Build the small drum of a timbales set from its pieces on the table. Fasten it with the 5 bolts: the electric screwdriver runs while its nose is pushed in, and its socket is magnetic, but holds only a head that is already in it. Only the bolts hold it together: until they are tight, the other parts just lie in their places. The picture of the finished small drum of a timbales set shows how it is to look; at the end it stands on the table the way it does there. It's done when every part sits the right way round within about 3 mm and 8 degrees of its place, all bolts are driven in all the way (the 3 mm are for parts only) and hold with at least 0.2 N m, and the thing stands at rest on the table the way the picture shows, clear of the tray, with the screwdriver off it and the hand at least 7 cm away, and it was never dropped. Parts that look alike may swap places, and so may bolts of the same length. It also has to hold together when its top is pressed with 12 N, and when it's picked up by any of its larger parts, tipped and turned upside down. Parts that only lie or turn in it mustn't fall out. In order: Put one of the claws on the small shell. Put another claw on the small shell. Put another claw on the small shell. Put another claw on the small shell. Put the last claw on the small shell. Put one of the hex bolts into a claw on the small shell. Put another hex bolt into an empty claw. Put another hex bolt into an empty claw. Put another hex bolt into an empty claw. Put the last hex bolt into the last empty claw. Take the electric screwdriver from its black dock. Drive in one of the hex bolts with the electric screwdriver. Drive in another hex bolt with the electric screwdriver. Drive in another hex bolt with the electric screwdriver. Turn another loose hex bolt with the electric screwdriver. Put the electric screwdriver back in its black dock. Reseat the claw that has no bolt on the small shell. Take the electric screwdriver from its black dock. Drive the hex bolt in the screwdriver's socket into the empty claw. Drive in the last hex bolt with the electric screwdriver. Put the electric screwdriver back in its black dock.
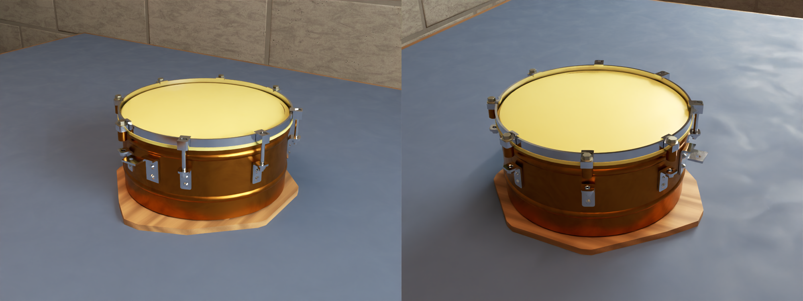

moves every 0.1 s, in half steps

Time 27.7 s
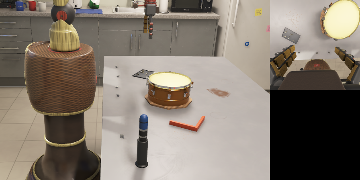C523 R522593676501600500507500400132e439462669

R498498499
hold
R497496496
R497496496
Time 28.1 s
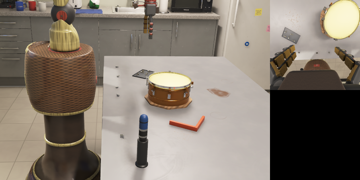C523 R522593676501600500507500400132e439462669

hold
hold
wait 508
B500497500
B500486500
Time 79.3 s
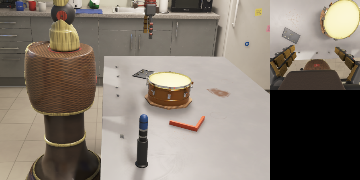C523 R522593676501600500507500400132e439462668

B500472500
B500464500
B500466500
B500478500
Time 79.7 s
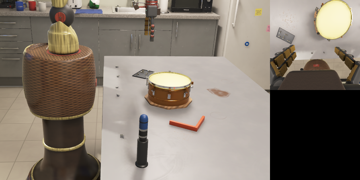C523 R524593661501600501507500400132e440462655

hold
hold
hold
hold
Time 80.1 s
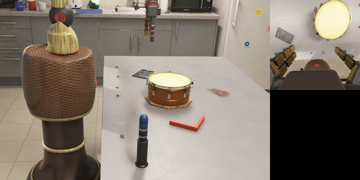C523 R523593662501600500507500400132e440462653

hold
hold
hold
hold
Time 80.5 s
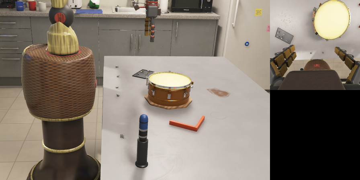C523 R524593660501600500507500400132e440462653

hold
hold
hold
hold
hold
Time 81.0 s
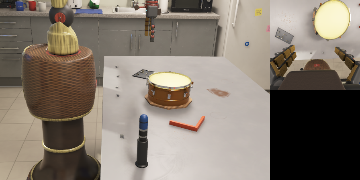C523 R524593660501600500507500400132e440462653

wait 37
R494494504500496500460
R487486516503486499460
R480482535503474499460
R470482554504464497500
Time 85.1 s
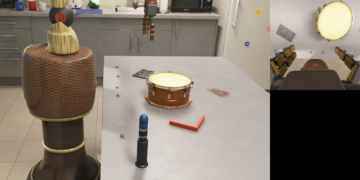C523 R522591664501600501518501402129e437461654

R466484568505458498460
R463486573505454498460
R461488577507452499460
R457488581507454499460
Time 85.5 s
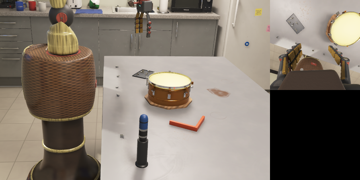C523 R514589680502600504549503413092e431460656

R454490582507454499460
R454494582507456499460
R457498581507456499460
R459502582507456499467
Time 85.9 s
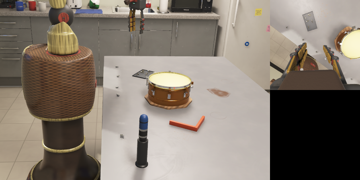C523 R505588698501600508575504434056e427459659

R459504582507456499500
R459504582507456499500
R459504582507456499500
R459504582508456497500
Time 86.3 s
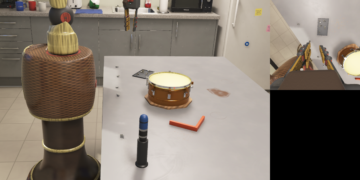C523 R496590716499599511593505463032e427460663

R459508582508456497500
R459510582508456497500
R459512582507456499500
R459510582507456499500
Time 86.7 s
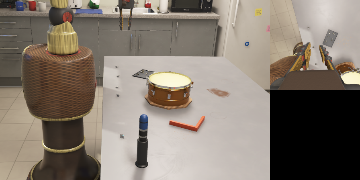C523 R488592734497599514600504495032e428461669

R458512580508456497500
R459514578508458497500
R461516572508460497500
R467516562508464497500
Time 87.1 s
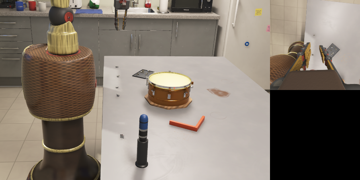C523 R480596752495598517596501526032e430464677

R472516546505474498500
R479514532504484500500
R487510518
R493504505
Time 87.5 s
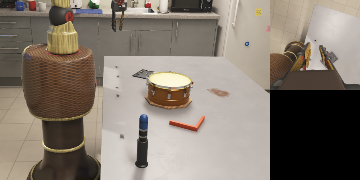C523 R475600760493598518592500539032e432466682

hold
hold
hold
hold
hold
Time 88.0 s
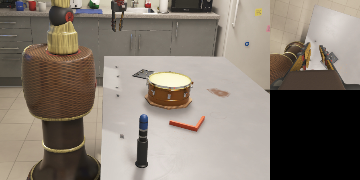C523 R475600760493598519592500539032e432466682

hold
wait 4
R498500499
R498508499
R496518498e504524506
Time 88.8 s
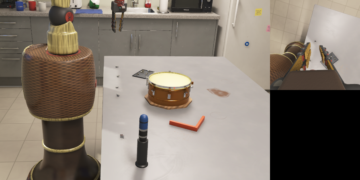C523 R475602760493598519592500539032e432467683

R497526496e501536503
R497536496e501546503
R499540497e503550504
R497552496e504558506
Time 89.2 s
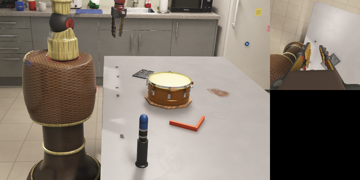C523 R475611760493598518592500539032e432475683

R499556497e504564506
R498562499e504570506
R498566499e503574504
R497570496e503576504
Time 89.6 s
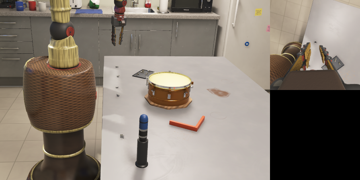C523 R475626760492598518592500539032e432490683

R497570496e503576504
R499570497e503576504
R498568499e503576504
R499566497e503572504
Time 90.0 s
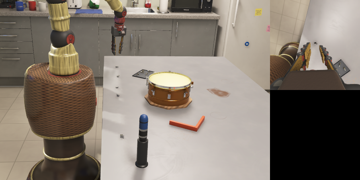C523 R475642760492598518592500539032e432506683

R497562496e503568504
R499554497e501562503
R498548499e503556504
R498542499e503548504
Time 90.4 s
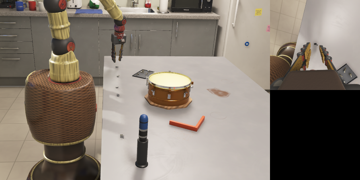C523 R475654760492598518592500539032e432519683

R498534499e503538504
R499524497
R499514497e503520504
hold
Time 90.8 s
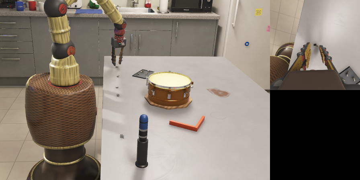C523 R475660760493598519592500539032e432525683

hold
hold
hold
hold
hold
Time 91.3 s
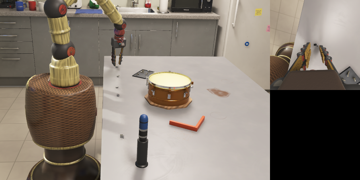C523 R475659760493598519592500539032e432525683

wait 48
R498496499500500500496
R499500497
R499504497
R501506498500500500506
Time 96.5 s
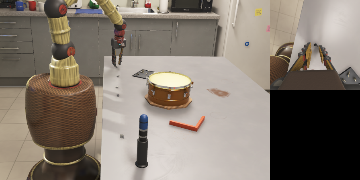C523 R475660760492598518592500539028e432526683

R501504498
R501504498
R500506500
R500508500
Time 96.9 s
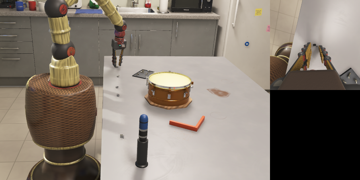C523 R476662760492598518592500539028e433527684

R501508498
R499506497
R498506499
R498506499
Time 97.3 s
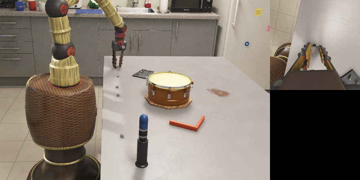C523 R476665760492598518592500539027e434528685

R501506498
R499504497
R499496497
hold
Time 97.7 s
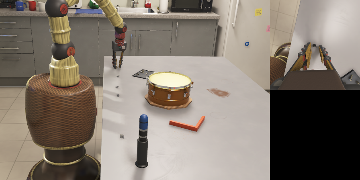C523 R476665760492598518592500539027e434528685

hold
hold
R496496498
hold
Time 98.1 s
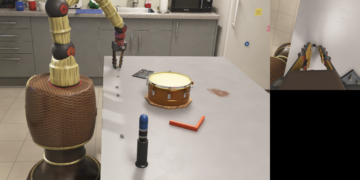C523 R476665760492598518592500539027e434528685

hold
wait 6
R499498497501500498472
hold
hold
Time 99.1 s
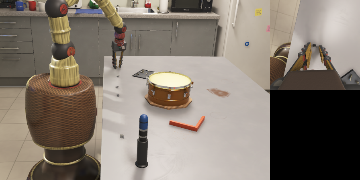C523 R476665760493598519592499539027e434528685

hold
hold
R498496499
hold
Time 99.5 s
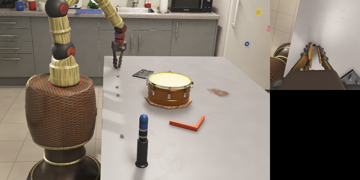C523 R476665760493598519592499539016e434528685

hold
hold
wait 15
R498486495499502502500
R500470491499506502500
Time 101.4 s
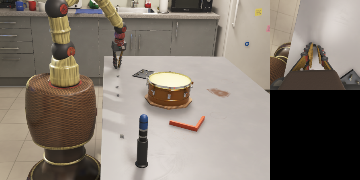C523 R476664760493598518592500538015e434528685

R513458478497518505500
R525454459494534513500
R537456445494544517500
R542456438492548516500
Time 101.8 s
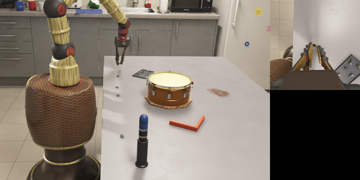C523 R481656752489598518598508517015e434524679

R544458435490548515500
R545460433490548515500
R544466430491548518500
R544468430491548518500
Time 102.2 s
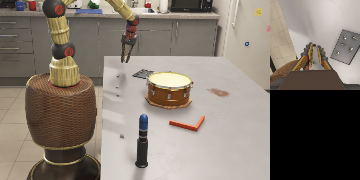C523 R491648738483597517596520481015e436520673

R546470431490548515500
R548468432490546515500
R548470430491546518500
R553472430491546518500
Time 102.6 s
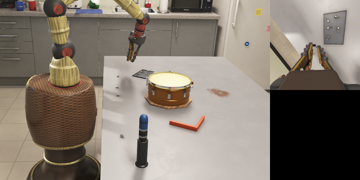C523 R501641724477595519580530448015e441519669

R551476429491546518500
R549476429489546517500
R550478427489544517500
R554478424491544518500
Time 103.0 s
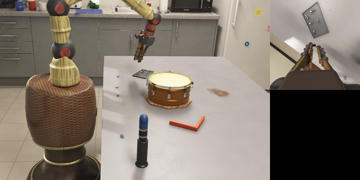C523 R512636709471593522553535423015e448519664

R554480424491544518500
R552480428491544518500
R550480431491542518500
R549480433491542518500
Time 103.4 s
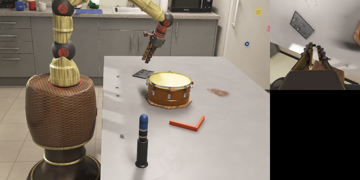C523 R524632693466590527520535409015e457521659

R548484430490542520500
R550486427492542521500
R552486423492542521500
R548486421492542521500
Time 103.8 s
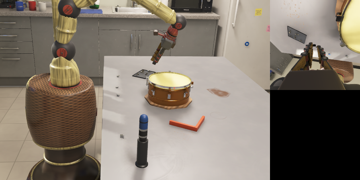C523 R535629678462586533485530406015e468526652

R546486422492542521500
R545488424492540521500
R548490426492540521500
R550492427491540522500
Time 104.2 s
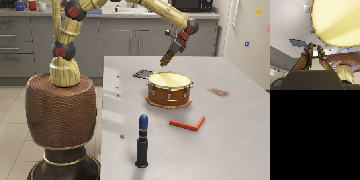C523 R546627662460582541453519414015e478532643

R548496430491540522500
R548502437493540523500
R544508444495534520500
R539514448495528518500
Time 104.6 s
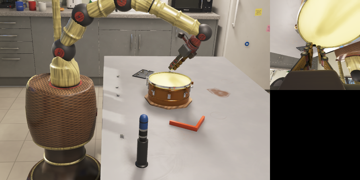C523 R557627648459577548428505431015e489542634

R527518464496518512500
R513522482498508504500
R503516495
hold
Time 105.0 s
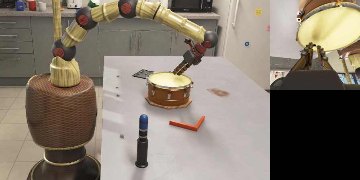C523 R562632642459575551422500437015e494548630

hold
R499498502
hold
hold
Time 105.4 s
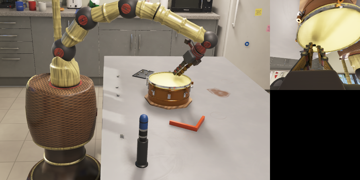C523 R562632642459576551422500437015e494548630

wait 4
R497496501
hold
R497500501
R496504503
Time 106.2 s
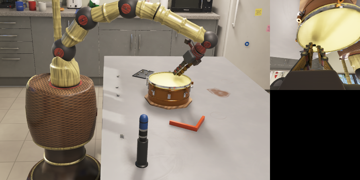C523 R562632642459576551422500437015e494548630

R496504503
R497502501
R497502501
R499504502
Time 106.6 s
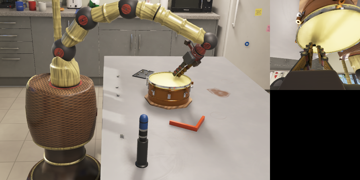C523 R562634642459576551422500437015e494549630

R499504502
R497502501500500500514
R497500501500500500507
R497496501
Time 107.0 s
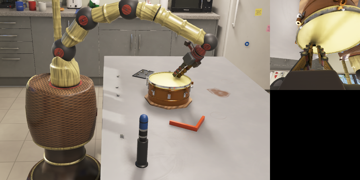C523 R562635642459576551422500437015e494549630

hold
hold
hold
hold
hold
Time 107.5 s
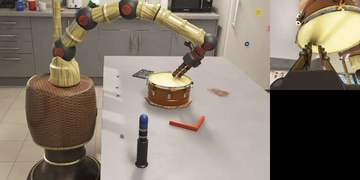C523 R562635642459576551422500437022e494549630

R496496503494500495506
R496496503483500485500
R495494502475500478500
R495494502473500478500
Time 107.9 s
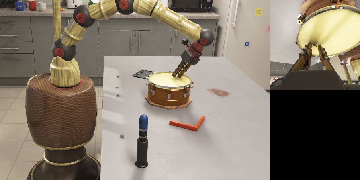C523 R561635642466584542422500437022e489542633

R496494503473500478500
R498498504471500478500
R497498501471500478500
R497500501473500478500
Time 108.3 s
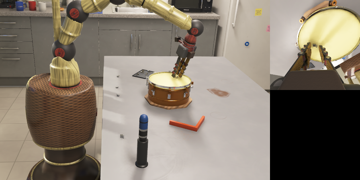C523 R561635643480595524422500437028e478532640

R497500501473500478500
R497500501473500478500
R497502501476500481500
R498502499480500486500
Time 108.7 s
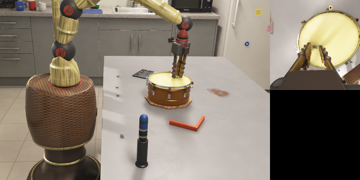C523 R561636643496600505422500437028e469526646

R500500500489500490500
R498496499496500496500
R496498498
hold
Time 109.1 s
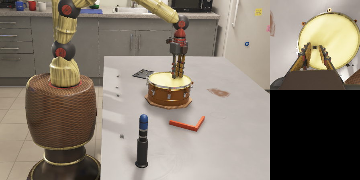C523 R561637643500600500422500437028e466525647

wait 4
R498496499
hold
hold
hold
R498498499
R499500497
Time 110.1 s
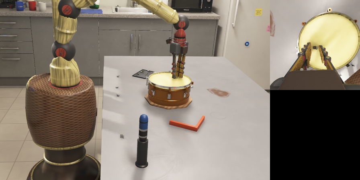C523 R561637643500600500422500437028e466525647

R500504496
R500504496
R499502497
R498498499
hold
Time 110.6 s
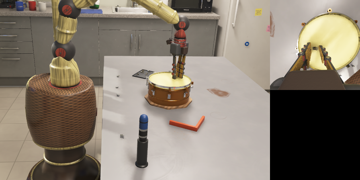C523 R561637643500600500422500437028e467525647

hold
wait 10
R499496497
R501494498500502500472
R500492500
